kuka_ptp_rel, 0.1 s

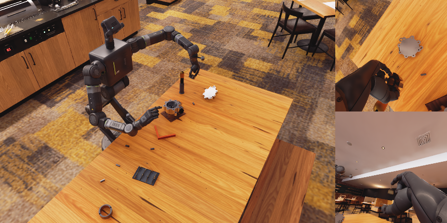R joints 20 25 -7 84 142 -51 -78, 530 -159 252, 37 91 -16, 34 3 94, 44, tips 15 6 125, 15 87 125, 6 44 74, -10 40 66, -21 39 60. L joints 105 63 -107 87 90 -84 98, 484 392 202, -12 -50 -86, -24 -82 52, 33, tips 15 -14 124, 15 -78 126, 6 -45 63, -10 -43 56, -22 -42 51. Torso joints 301. Base. Camera 1277 -1151 1383, -42 61 -67, 84 55 -2

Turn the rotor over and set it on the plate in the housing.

R: PTP_REL {A1 1.64, A2 -3.06, A3 0.87, A4 -5.20, A5 -0.86, A6 -4.51, A7 -2.54}
R: GRIP(44.4)
L: PTP_REL {A1 -1.13, A2 -1.05, A3 1.06, A4 0.04, A5 1.96, A6 1.99, A7 -1.88}
L: GRIP(17.7)
